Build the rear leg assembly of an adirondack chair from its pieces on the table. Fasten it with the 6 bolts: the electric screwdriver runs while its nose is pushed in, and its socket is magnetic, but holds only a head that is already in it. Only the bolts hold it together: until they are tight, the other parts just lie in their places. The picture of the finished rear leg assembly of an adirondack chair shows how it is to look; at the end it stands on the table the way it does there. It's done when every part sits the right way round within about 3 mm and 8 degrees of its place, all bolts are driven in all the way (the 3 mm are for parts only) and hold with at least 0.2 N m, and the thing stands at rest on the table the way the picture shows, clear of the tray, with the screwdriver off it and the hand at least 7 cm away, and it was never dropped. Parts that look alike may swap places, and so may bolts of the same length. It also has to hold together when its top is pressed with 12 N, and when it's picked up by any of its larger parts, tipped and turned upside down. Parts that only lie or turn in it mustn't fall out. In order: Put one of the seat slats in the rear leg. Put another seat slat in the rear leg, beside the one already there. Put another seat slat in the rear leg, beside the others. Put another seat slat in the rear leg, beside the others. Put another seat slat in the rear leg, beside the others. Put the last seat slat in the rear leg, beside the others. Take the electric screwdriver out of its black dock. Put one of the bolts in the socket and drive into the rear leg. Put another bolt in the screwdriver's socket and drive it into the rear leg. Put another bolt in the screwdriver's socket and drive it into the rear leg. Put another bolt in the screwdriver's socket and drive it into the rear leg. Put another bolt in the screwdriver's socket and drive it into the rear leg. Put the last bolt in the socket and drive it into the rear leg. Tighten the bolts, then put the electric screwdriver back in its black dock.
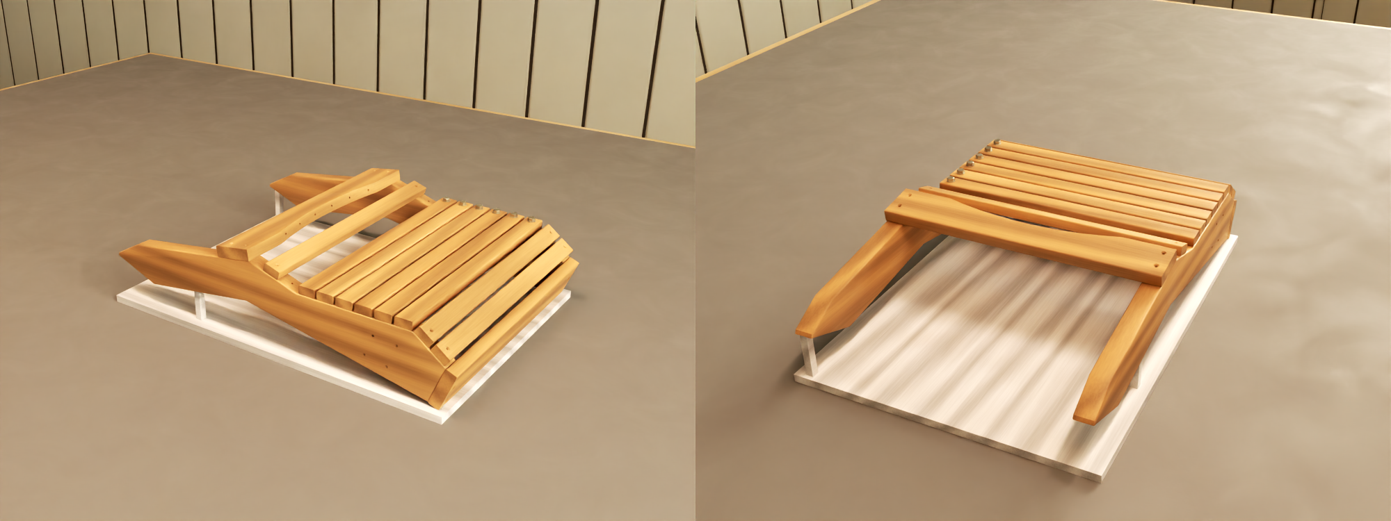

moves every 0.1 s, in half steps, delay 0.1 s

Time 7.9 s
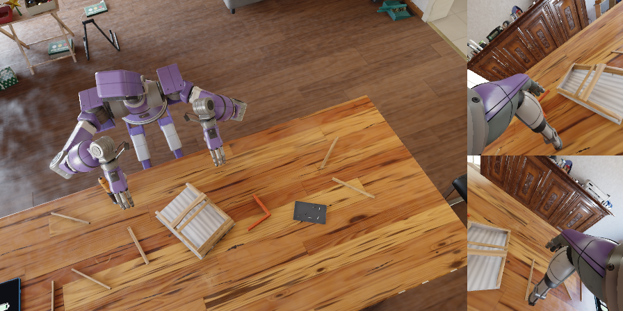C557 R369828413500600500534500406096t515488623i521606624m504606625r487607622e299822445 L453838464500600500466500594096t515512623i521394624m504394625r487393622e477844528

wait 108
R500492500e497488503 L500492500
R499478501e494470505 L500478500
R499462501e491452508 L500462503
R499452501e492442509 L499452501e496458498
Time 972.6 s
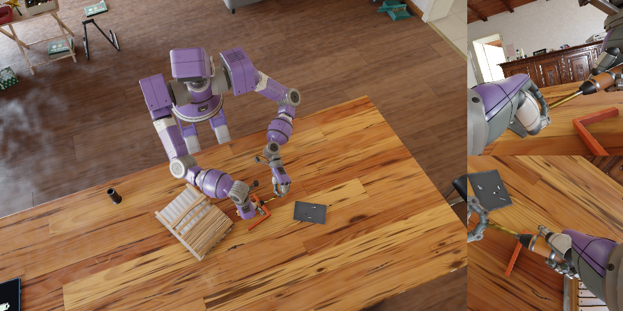C557 R487888422488583555535555424000t566596579i521531575m505528562r489527554e420844452 L524888433491575434447553567000t517460606i519449608m507455562r490457556e542856551

L496500501
hold
L496502498
L499500496
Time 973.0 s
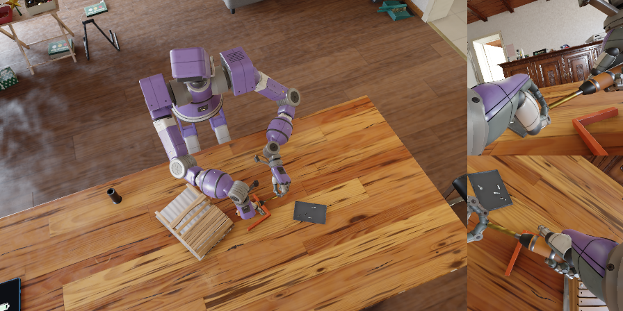C557 R487888422488583555535555424000t566596579i521531575m505528562r489527554e420844452 L524888433491575434447553567000t517460606i519449608m507455562r490457556e541856551

hold
hold
L497496500
L493494498
L492494497
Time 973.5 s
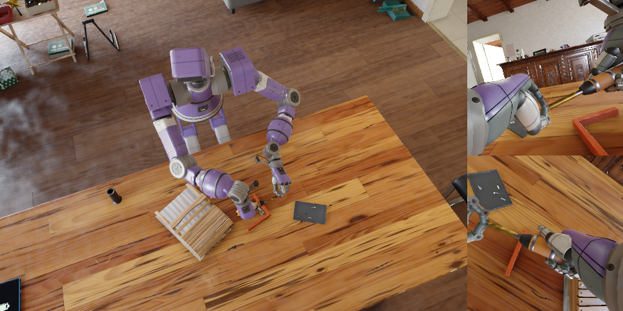C557 R487888422488583555535555424000t566596579i521531575m505528562r489527554e420844452 L524888433491575434447552567000t517460606i519449608m507455562r490457556e541856551

L490494495t503489493
R501500501 L492496494
L490496495
L492496497
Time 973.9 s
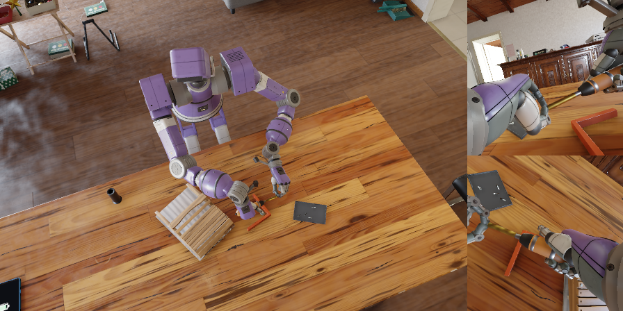C557 R487888422488583555535555424000t566596579i521531575m505528562r489527554e419844452 L523887432491575434447552567000t517460606i519449608m507455562r490457556e541857550

hold
hold
hold
hold
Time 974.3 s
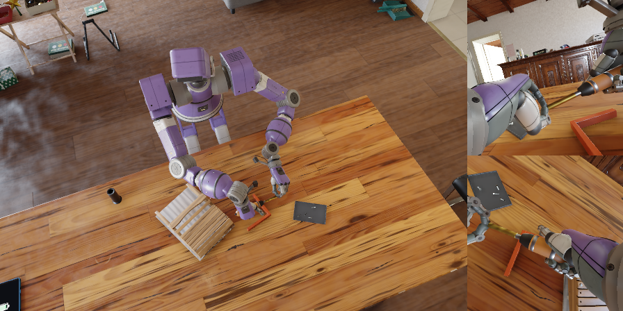C557 R487888422489583555535555424000t566596579i521531575m505528562r489527554e419844452 L522887432491575434447552567000t517461606i519449608m507455562r490457556e541857550

hold
hold
hold
hold
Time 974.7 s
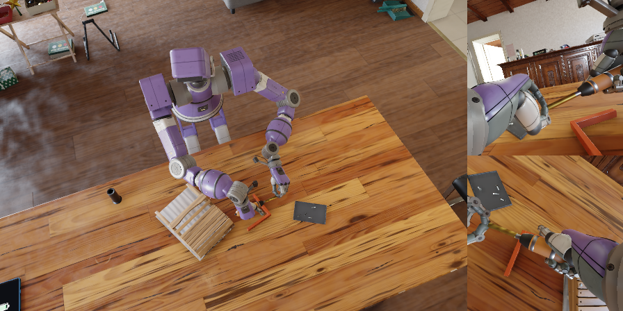C557 R487888422489583555535555424000t566596579i521531575m505528562r489527554e419845452 L522887432491575434447552567000t517461606i519449608m507455562r490457556e541857550

hold
Lt502490494i502509493
L499498501t502492495i502508495
L503502503t502493496i501507496
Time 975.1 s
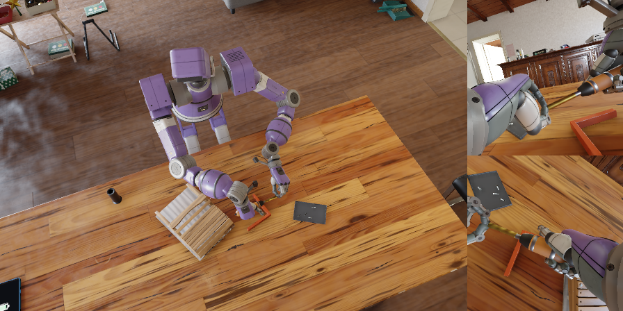C557 R487888422489583555535555424000t566596579i521531575m505528562r489527554e419845452 L522887432491575434447552567000t517461607i519449608m507455562r490457556e541857550

L507504505t502494496i501506496
L508506506
L511506506t502495497i501505497
L512506508
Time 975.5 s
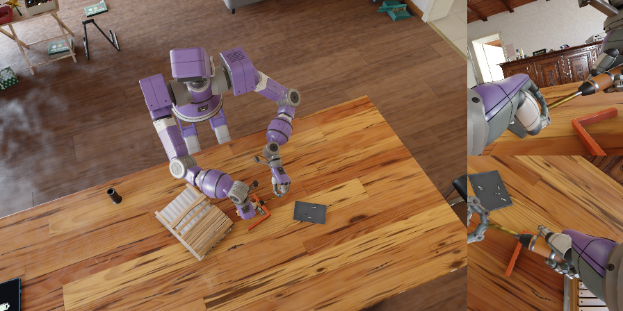C557 R487888422488583555535555424000t566596579i521531575m505528562r489527554e420844452 L523888433491575434447553567000t518461607i519449608m507455562r490457556e541857551

Li501504497
Lt500495497
L501500501m500500501r500500501
hold
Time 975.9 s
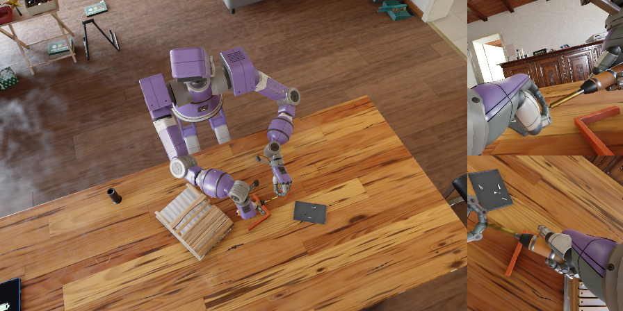C557 R487888422487583554535555424000t566596579i521531575m505528562r489527554e420844452 L525889434491575434447553567000t519461607i519449608m507455562r490457556e541856552

Li501504498
Lt499496498
hold
hold
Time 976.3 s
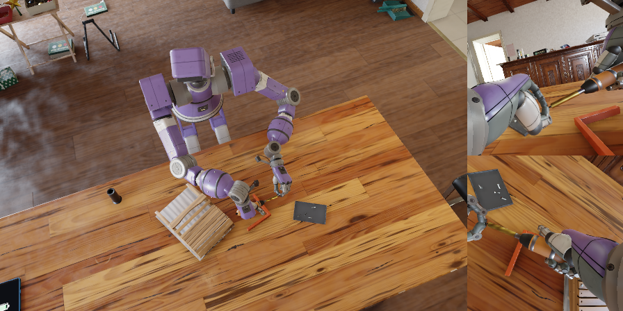C557 R487888422487583554535555424000t566596579i521531575m505528562r489527554e420844452 L525889434491575434447553567000t519461607i520449608m507455563r490457556e541856552

Lt500495497m500501501
hold
hold
hold
hold
Lr500500501
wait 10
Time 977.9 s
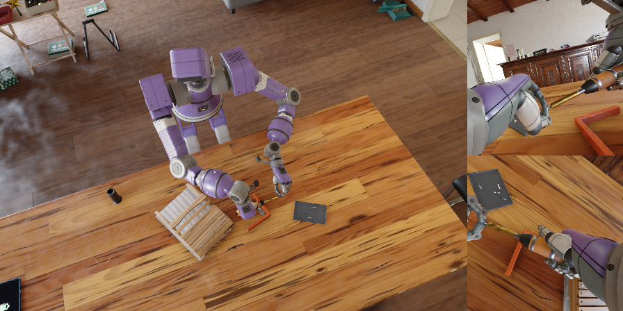C557 R487888422487583554535555424000t566596579i521531575m505528562r489527554e420844452 L525889434491575434447553567000t518461607i520449608m507456564r490457557e541856552

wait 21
L501500501t500497498i500502498
L510502505t500499500i500501500e505492503
L519506510t500501500i500499500
L530510516t500502500i500498500
L534512520t500505500i500493500m500500502r500501502
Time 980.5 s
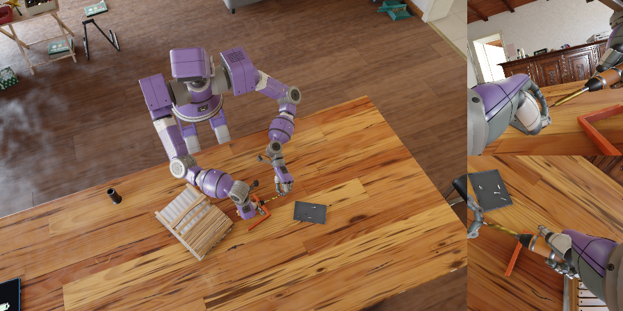C557 R487889422487583554535555424000t566596579i521531575m505528562r489527554e420844452 L528890436491575434447553567000t518462607i520448608m507456564r490457557e543855554

L523508514t500505500i499492500m500501506r500502505
Lt500503500m499501507r500501505
L500500500t499501500i499497500m499500506r500501505
Lm499500504r500501504
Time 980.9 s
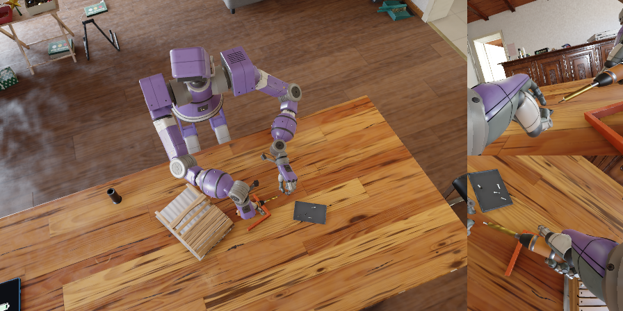C557 R487889422487583554535555424000t566596579i521531575m505528562r489527554e420844452 L531891437491575434447553567002t518466607i519440608m506457571r490459563e543854556

Lm500500503
Lm500500502
Lr500500501
hold
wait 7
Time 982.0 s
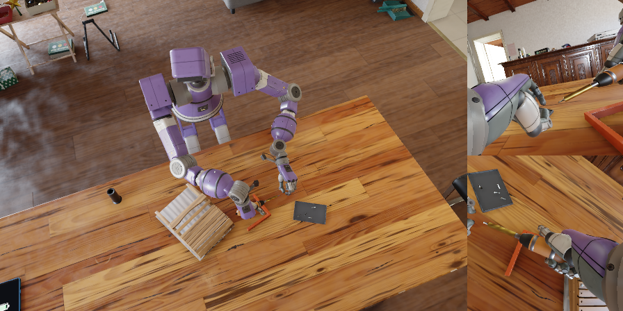C557 R487888422487583554535555424000t566596579i521531575m505528562r489527554e420844452 L531891437491575434447553567002t517466607i519440608m506457574r490460566e543854556

hold
hold
hold
hold
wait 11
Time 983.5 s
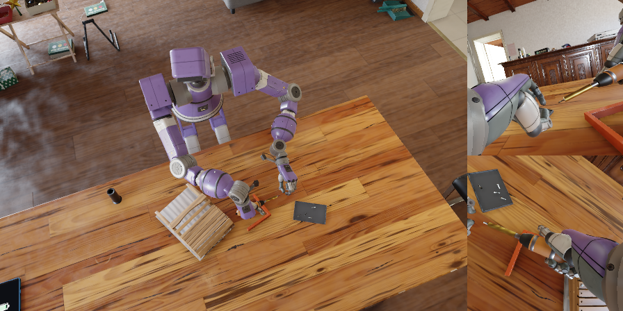C557 R487888422487583554535555424000t566596579i521531575m505528562r489527554e420844452 L531891437491575434447553567002t517466607i519440608m506457574r490460566e543854556

hold
hold
hold
hold
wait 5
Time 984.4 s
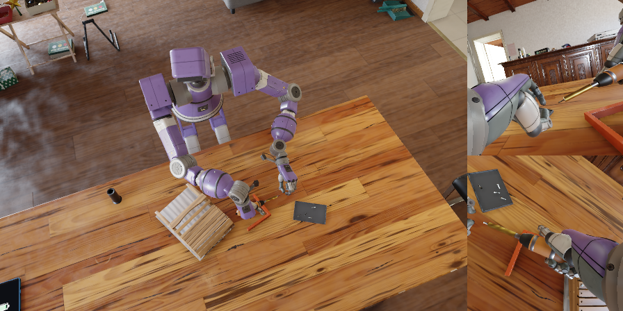C557 R487888422487583554535555424000t566596579i521531575m505528562r489527554e420844452 L531891437491575434447553567002t517466607i519440608m506457574r490460566e543854556

hold
hold
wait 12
R499496499497498500500
R497490497493492501500
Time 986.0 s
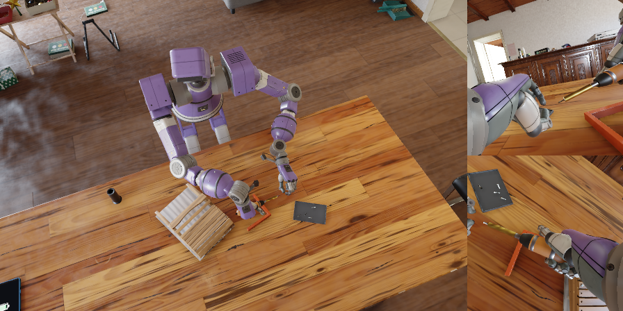C557 R487888422487583554535555424000t566596579i521531575m505528562r489527554e420844452 L531891437491575434447553567002t517466607i519440608m506457574r490460566e543854556

R495484494486486502500
R491478492480480502500
R488474492474476501500
R488474492473474503500
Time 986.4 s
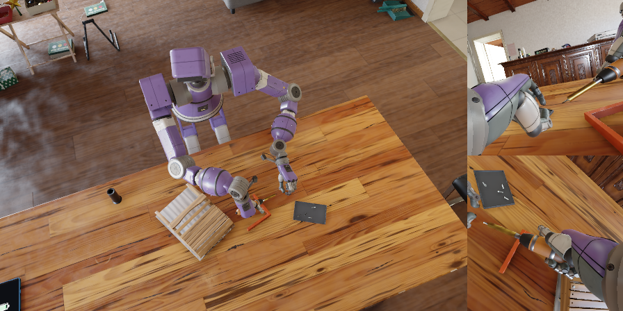C557 R485885421480588543543547423000t566596579i521531575m505528562r489527554e418844451 L531891437491575434447553567002t517466607i519440608m506457574r490460566e543854556

R488474492474474504500
R486472491476474503500
R485472492476472503500
R485474492473472503500
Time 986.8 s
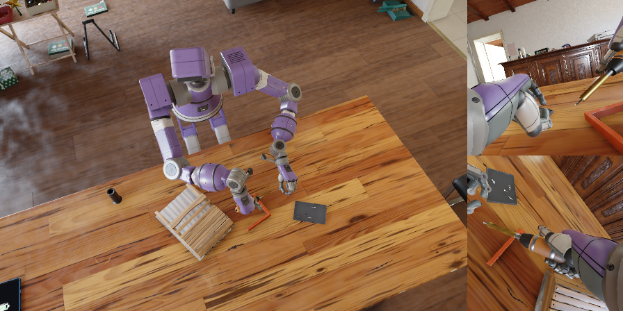C557 R482880418472594521556534424000t566596579i521531575m505528562r489527554e413844449 L532891437491575434447553567002t517466607i519440608m506457574r490460566e543854556

R485476492473474503500 L503500503
R486474494476474503500 L511504506
R486474494476474503500 L518506508
R486472491474474504500 L519506510
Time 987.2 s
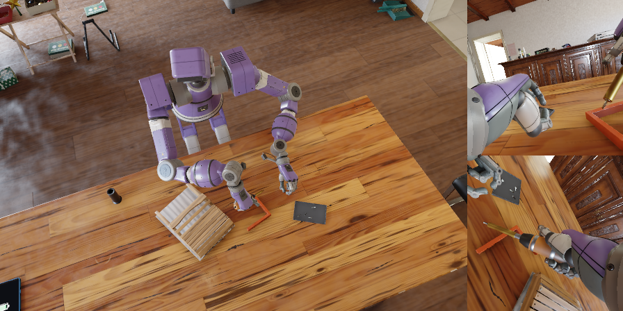C557 R479875416468595497570522432000t566596579i521531575m505528562r489527554e407843447 L533891438491575434447553567002t517466607i519440608m506457574r490460566e543853557

R486474491476474503500 L507502505502506496500e511486501
R484476491474474501500 L481494493505512490500
R484476491476474503500 L452486479506518486500
R484476491476474503500 L425480467507524483500
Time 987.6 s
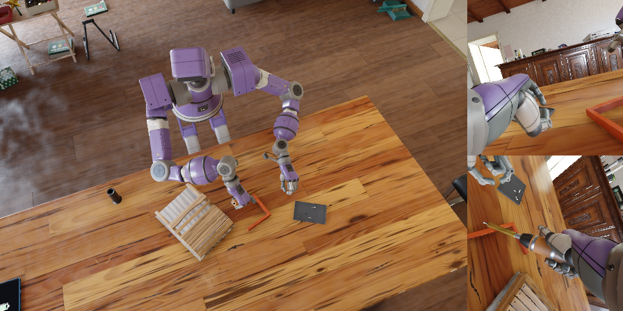C557 R476870413469591474581511443000t566596579i521531575m505528562r489527554e400842445 L532891438491576436453553571002t517466607i519440608m506457574r490460566e545851557

R484474491476474503500 L414476461508526482500
R482478492473474503500 L410474459508528482500e510490433
R482476492474474501500 L410474459508528482500
R482478492476474503500e452484494 L412476461508528482500
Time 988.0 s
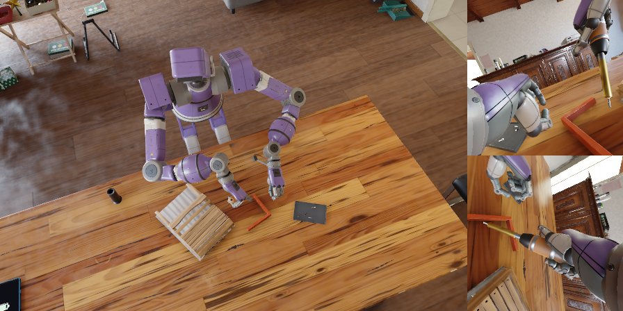C557 R472865410475582449591503459000t566596579i521531575m505528562r489527554e390840444 L512886429490582443477554581002t517466607i519440608m506457574r490460566e547850542

R482476489476472503500 L409474461508528482500
R482476489474472504500 L410472459510528481500
R482476489476474503500 L412474461510526481500e489480413
R481478490474474501500 L414476461508526482500
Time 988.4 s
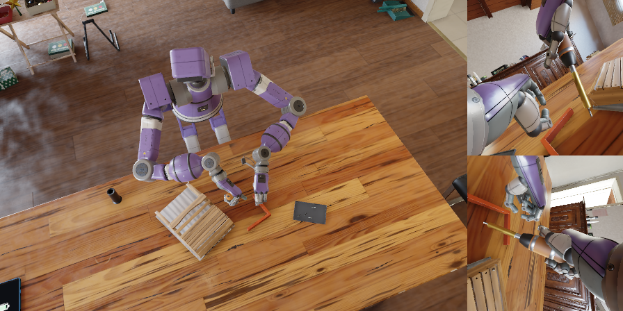C557 R469859407484570431597500478000t566596579i521531575m505528562r489527554e380836444 L494881421491586450500550587002t517466607i519440608m506457574r490460566e545848525

R481478490474474501500 L428482468508522485500
R481478490476474503500 L450492477505516490500
R482476492476472503500 L470500487503510495500
R485476492476472503500 L482512495
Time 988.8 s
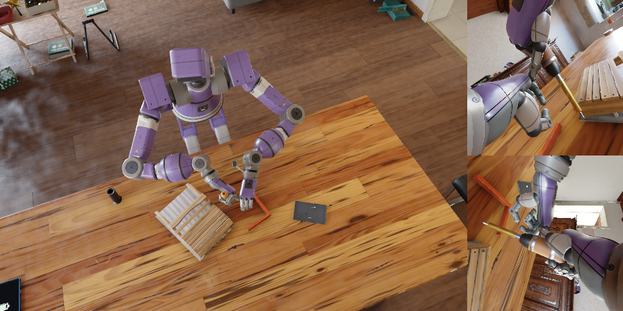C557 R465855404497556417600500496000t566594581i521531575m505528562r489527554e369834446 L483879416492589454515546587002t517466607i519440608m506457574r490460566e542845515

R485478492476474503500 L494518500
R482478489476474503500 L500514500i499500499
R482486489479478503500 L503504500500500500500
R488492492484484501500 L500500500
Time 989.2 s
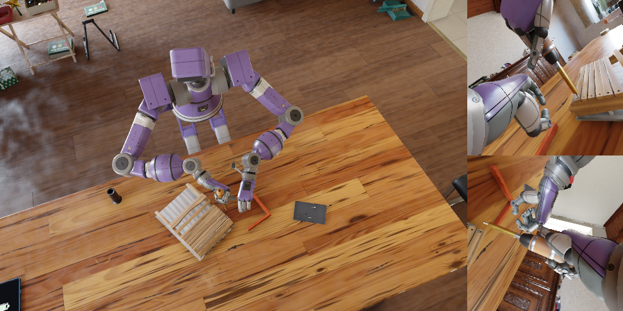C557 R462850402512540409599503514000t566596579i521531575m505528562r489527554e359830448 L482882416492589455515546588002t517466607i518440608m506457574r490460566e541846514

R495504497492490500500
R497514497
R500518500
R499512501
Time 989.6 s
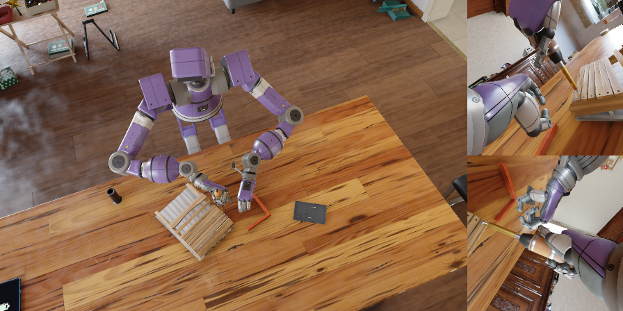C557 R462852401516536408598504518000t566596579i521531575m505528562r489527554e357831450 L482882416492589455515546588002t517466607i518440607m506457574r490460566e541846514

hold
hold
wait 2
Re503508503
R501498501e505532512
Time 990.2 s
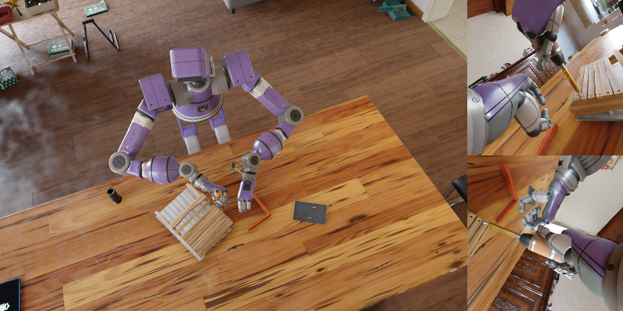C557 R462852401516536408598504518000t566596579i521531575m505528562r489527554e357832450 L482882416492589455515546588002t517466607i518440607m506457574r490460566e541846514

Re510550520
Re513558526
Re515560529
Re521562532
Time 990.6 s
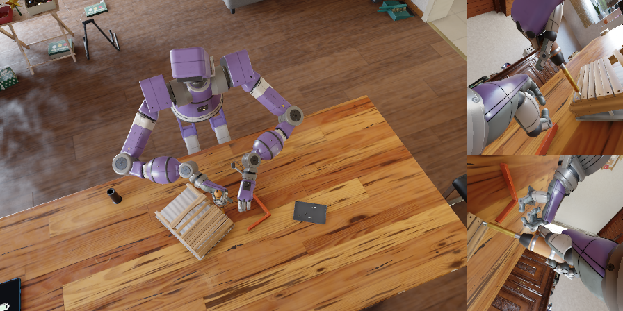C557 R462852401516536408598504518000t566596579i521531575m505528562r489527554e359840454 L482881416492589455515546588002t517466607i518440607m506457574r490460566e541846514

Re526560533
R500498500e531560534
Re535558536
R500500500
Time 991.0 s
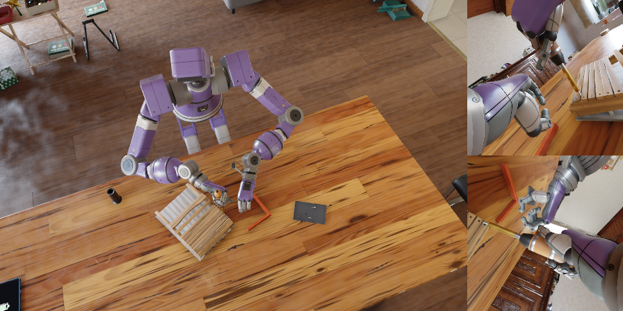C557 R462852401516536408598504518000t566596579i521531575m505528562r489527554e365856463 L482882416492589455515546588002t517466607i518440607m506457574r490460566e541846514

Re512514511
hold
hold
hold
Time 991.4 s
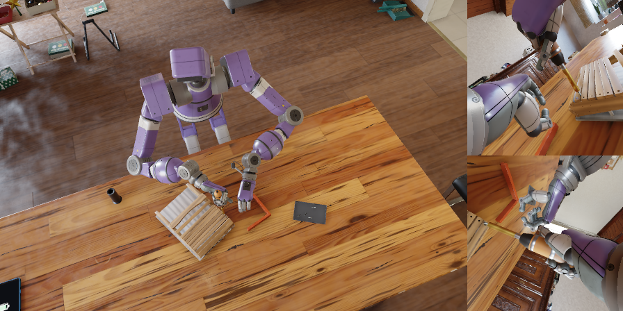C557 R462853401515536408598504518000t566596579i521531575m505528562r489527554e367858464 L482882416492589455515546588002t517466607i518440607m506457574r490460566e541846514

hold
hold
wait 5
R500498500501500501500
hold
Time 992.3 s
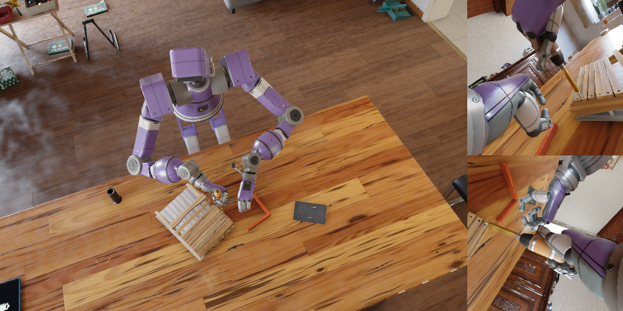C557 R462852401515536408598504518000t566596579i521531575m505528562r489527554e367858464 L482882416492589455515546588002t517466607i518440607m506457574r490460566e541846514

hold
hold
hold
hold
hold
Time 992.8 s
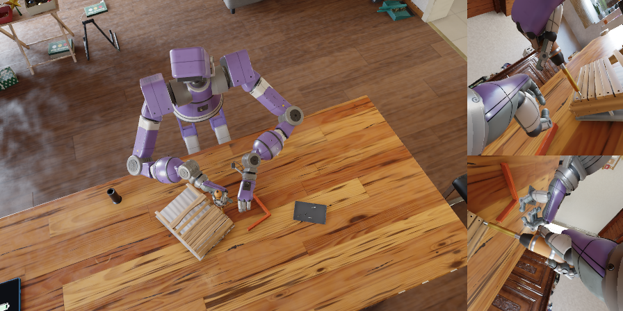C557 R462852401515536408598504518000t566596579i521531575m505528562r489527554e367857464 L482882416492589455515546588002t517466607i518440607m506457574r490460566e541846514

hold
hold
hold
hold
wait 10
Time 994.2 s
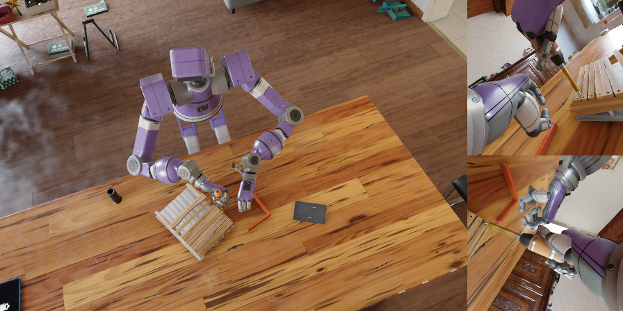C557 R462852401515536408598504518000t566596579i521531575m505528562r489527554e367857464 L482882416492589455515546588002t517466607i518440607m506457574r490460566e541846514

hold
hold
hold
hold
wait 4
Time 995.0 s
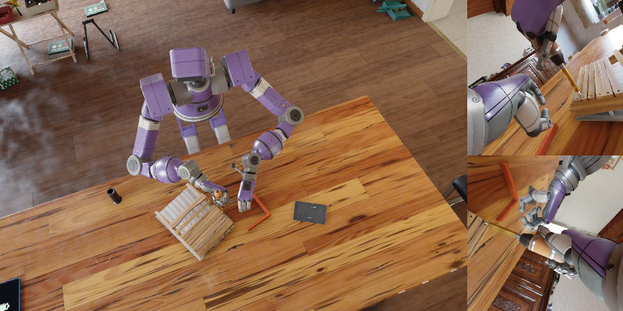C557 R462852401515536408598504518000t566596579i521531575m505528562r489527554e367857464 L482882416492589455515546588002t517466607i518440607m506457574r490460566e541846514

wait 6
R499500501
R496500504
R493502504
hold
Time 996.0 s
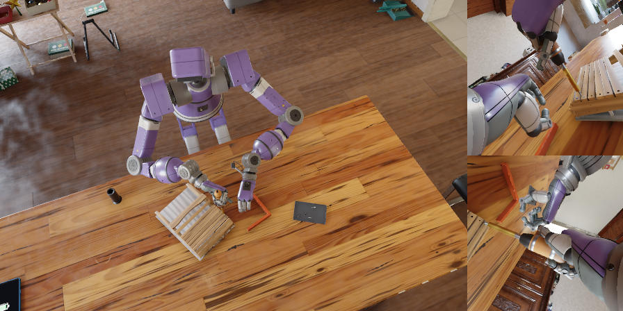C557 R461852401515536408598504518000t566596579i521531575m505528562r489527554e366857464 L482882416492589455515546588002t517466607i518440607m506457574r490460566e541846514

hold
hold
hold
hold
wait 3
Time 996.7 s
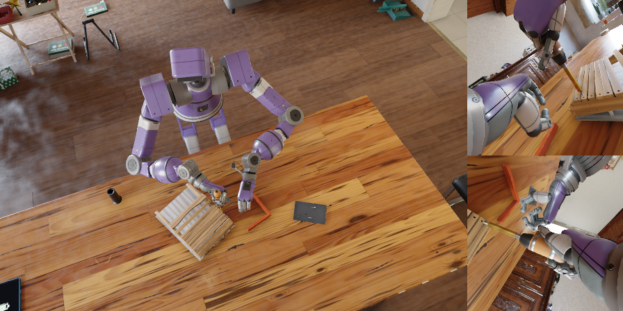C557 R461853401515536408598504518000t566596579i521531575m505528562r489527554e366857464 L482882416492589455515546588002t517466607i518440607m506457574r490460566e541846514

hold
hold
hold
hold
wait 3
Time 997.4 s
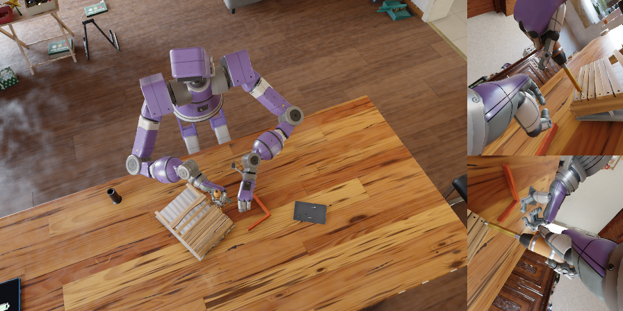C557 R461853401515536408598504518000t566596579i521531575m505528562r489527554e366857464 L482882416492589455515546588002t517466607i518440607m506457574r490460566e541846514

hold
hold
hold
hold
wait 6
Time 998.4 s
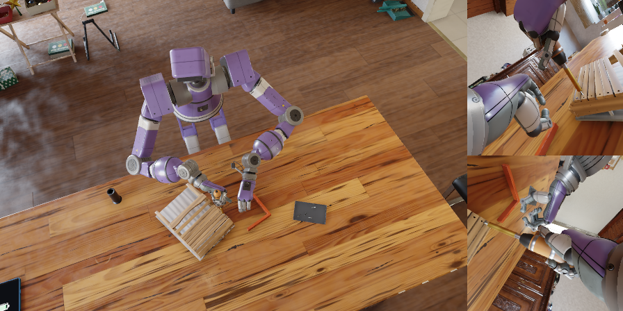C557 R461853401515536408598504518000t566596579i521531575m505528562r489527554e366857464 L482882416492589455515546588002t517466607i518440607m506457574r490460566e541846514

hold
hold
hold
hold
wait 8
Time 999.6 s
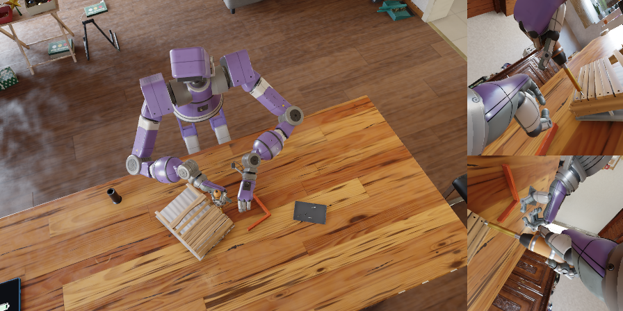C557 R461853401515536408598504518000t566596579i521531575m505528562r489527554e366857464 L482882416492589455515546588002t517466607i518440607m506457574r490460566e541846514

hold
hold
hold
hold
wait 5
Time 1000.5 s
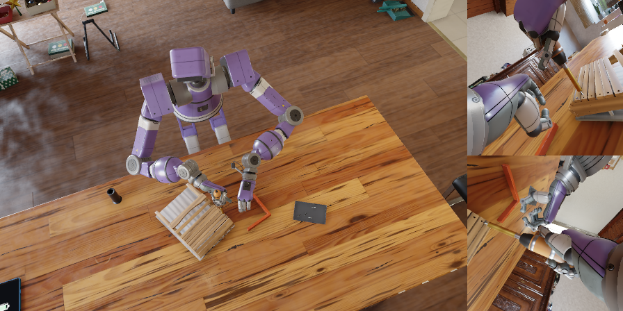C557 R461853401515536408598504518000t566596579i521531575m505528562r489527554e366857464 L482882416492589455515546588002t517466607i518440607m506457574r490460566e541846514

hold
R501502501
R503506500
R503508500
R500508500
R500506503
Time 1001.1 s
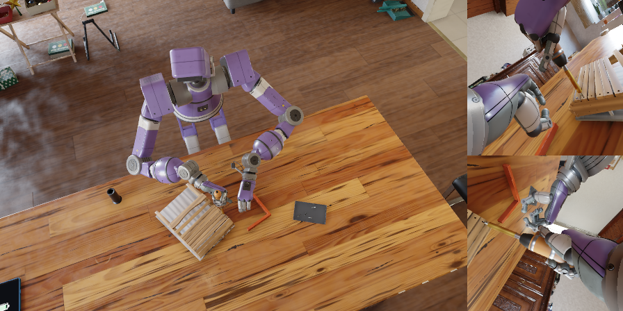C557 R461854401515536408598504518000t566596579i521531575m505528562r489527554e366858465 L482882416492589455515546588002t517466607i518440607m506457574r490460566e541846514

R500504500
R500502500
R500502500
R501502501
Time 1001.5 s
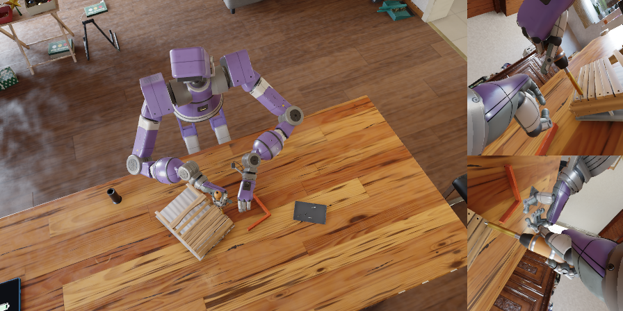C557 R461855401515536408598504518000t566596579i521531575m505528562r489527554e366858465 L482882416492589455515546588002t517466607i518440607m506457574r490460566e541846514

R501502501
R501502501
R500502503
R499502501
